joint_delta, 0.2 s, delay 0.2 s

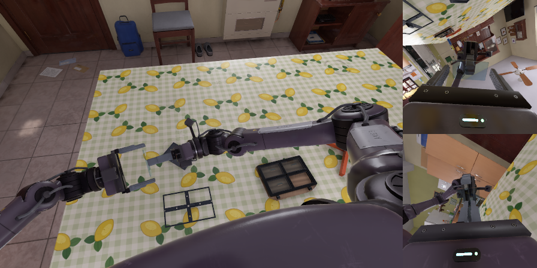R joints 51 48 -97 95 6 42 111, 421 24 170, 1 100 0, 49 -1 -87, 5. L joints 28 52 -59 94 -29 49 1, 421 42 173, -1 -100 0, 87 0 50, 98. Torso joints 757. Base. Head -20 55. Camera 123 -24 697, 54 -20 -82, -34 -94 0

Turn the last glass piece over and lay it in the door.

R500502500501500501500499 L499519503499496518497500 B500500500
